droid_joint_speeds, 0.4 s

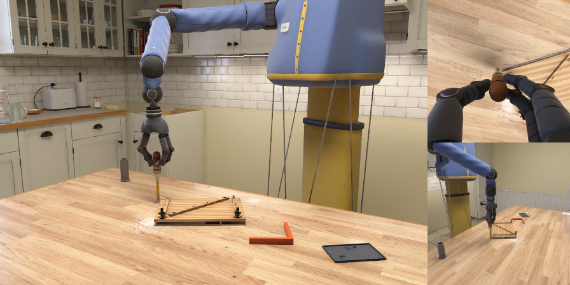R joints 87 15 -118 78 -62 4 27, 821 -35 169, -4 -1 -100, -61 79 2, 18, tips 0 -25 175, 15 18 177, -15 13 176. Torso joints 939. Base. Camera 1419 1311 523, -53 -83 -19, -84 54 0

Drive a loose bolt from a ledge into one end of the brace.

[0.03, 0.00, -0.03, 0.02, 0.02, 0.03, 0.02, 0.98, 0.000, 0.000, 0.000, 0.000, 0.000, 0.000, 0.000, 0.000, 0.000, -0.019, 0.000, 0.000, 0.000]
